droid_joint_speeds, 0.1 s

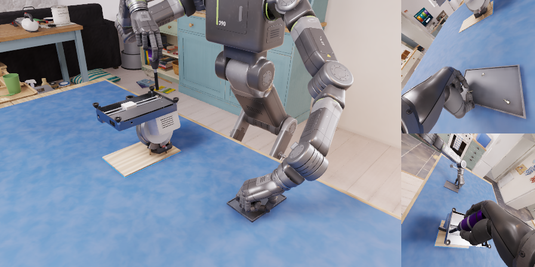R joints 66 26 -46 107 78 -88 -2, 425 -23 327, -3 3 -100, 33 94 2, 28, tips 17 27 125, 24 70 125, 6 70 125, -10 43 56, -22 42 51. L joints 39 49 -37 44 103 -68 -89, 480 458 5, 1 -3 -100, -52 85 -3, 4, tips 18 -34 106, 18 -61 107, 6 -43 74, -10 -40 66, -21 -39 59. Torso joints 340. Base. Camera 1058 834 621, -62 -62 -49, -71 70 0

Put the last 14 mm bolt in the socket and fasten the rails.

[0.00, 0.00, 0.00, 0.00, 0.00, 0.00, 0.00, 0.86, 0.000, 0.000, 0.000, 0.000, 0.000, 0.000, 0.000, 0.000, 0.000, 0.000, 0.000, 0.000, 0.000, 0.000, 0.000, -0.01, -0.04, 0.01, -0.06, 0.00, 0.01, -0.05, 0.96, 0.000, 0.000, 0.000, 0.000, 0.000, 0.000, 0.000, 0.000, 0.000, 0.000, 0.000, 0.000, 0.000, 0.000, 0.000, 0.000, 0.000, 0.000, 0.00]
